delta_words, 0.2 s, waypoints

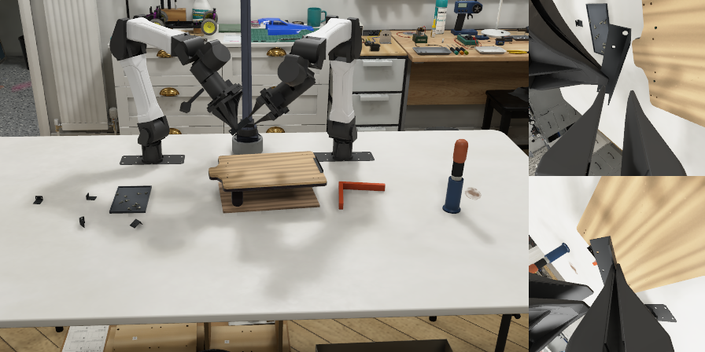R -79 629 1572, 62 73 -28, -63 68 39, 1. L -24 609 1580, -76 65 -1, 63 73 -27, 21. Camera 835, 0 44 90, 100 0 0

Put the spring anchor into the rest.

R right 0 tipaway 0 close 1 L left 2 tipaway 0 close 5
